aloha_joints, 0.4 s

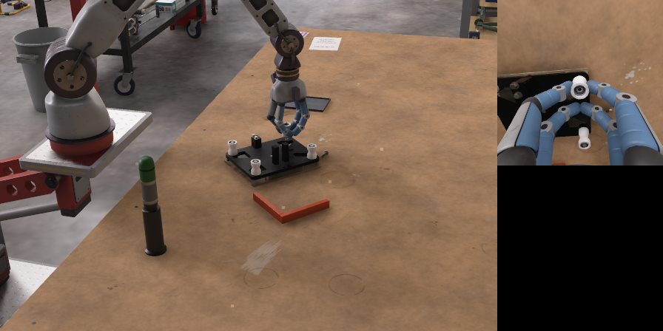R joints -28 38 108 0 33 -15, 772 258 63, 1 0 -100, 73 68 1, 15, tips 19 -15 146, 18 15 146, -18 6 143, -18 -6 143. Torso joints 375. Base. Camera 1272 -1524 928, -29 84 -46, 95 31 -4
[-0.494, 0.669, 1.877, -0.001, 0.582, -0.254, 0.12, 0.019, -0.015, 0.146, 0.018, 0.015, 0.146, -0.018, 0.006, 0.143, -0.018, -0.006, 0.143, 0.375, 0.000, 0.000, 0.000]

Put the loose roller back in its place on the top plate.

[-0.499, 0.682, 1.881, -0.024, 0.563, -0.230, 0.00, 0.019, -0.006, 0.142, 0.018, 0.001, 0.141, -0.018, 0.000, 0.141, -0.018, 0.000, 0.141, 0.375, 0.000, 0.000, 0.000]
